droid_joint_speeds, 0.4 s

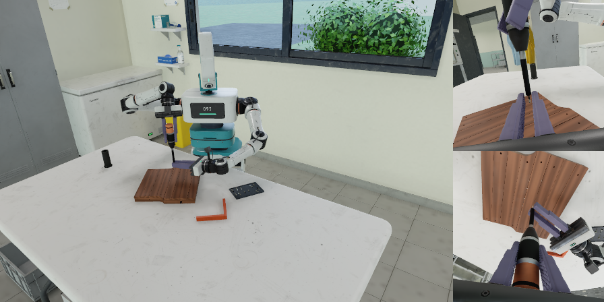R joints 108 35 -74 102 -96 93 -127, 531 -109 249, 51 13 -85, -25 97 0, 36. L joints 72 16 -77 53 -24 69 -93, 524 -102 114, -26 -96 -10, -96 26 0, 14. Torso joints 200. Base. Camera 1914 384 875, -89 -14 -44, -14 99 -4

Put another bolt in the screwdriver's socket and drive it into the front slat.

[-0.01, 0.00, 0.00, 0.01, -0.01, -0.01, 0.00, 1.00, 0.05, 0.09, -0.06, -0.01, 0.05, 0.08, -0.05, 0.89, 0.004, 0.000, 0.000, 0.000]
